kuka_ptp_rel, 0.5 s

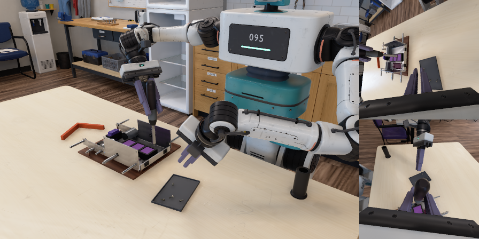R joints 52 81 -50 124 108 -60 -34, 404 -204 210, 21 61 -76, 94 -33 0, 30. L joints 57 22 -59 86 90 -80 62, 448 -33 113, -20 -60 -77, -24 80 -56, 9. Torso joints 348. Base. Camera 990 442 577, -67 -61 -42, -67 74 -1

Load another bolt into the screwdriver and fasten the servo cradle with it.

R: PTP_REL {A1 -3.67, A2 -0.22, A3 -2.27, A4 -0.60, A5 -2.52, A6 4.13, A7 -2.42}
R: GRIP(0.0)
L: PTP_REL {A1 2.57, A2 -3.40, A3 -4.06, A4 -2.60, A5 -2.32, A6 -0.50, A7 -28.63}
L: GRIP(9.6)
SET_torso({t1 1.5})
